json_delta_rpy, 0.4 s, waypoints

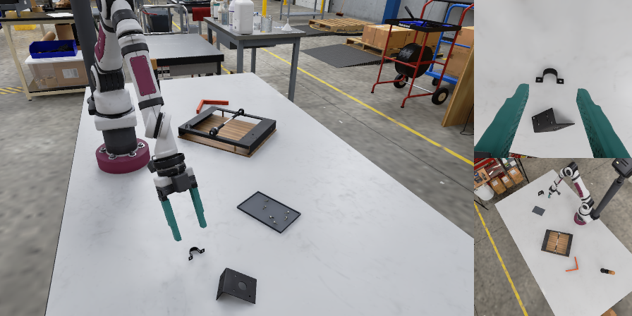R 133 -459 61, 14 -39 -91, 94 34 0, 56. Camera 53 -998 575, 29 81 -52, 94 -33 1

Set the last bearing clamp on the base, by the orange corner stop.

{"arm": {"position": {"x": 0.6, "y": -13.9, "z": -44.5}, "rotation": {"roll": 0.2, "pitch": 0.0, "yaw": 1.3}, "grip": 0.40}}
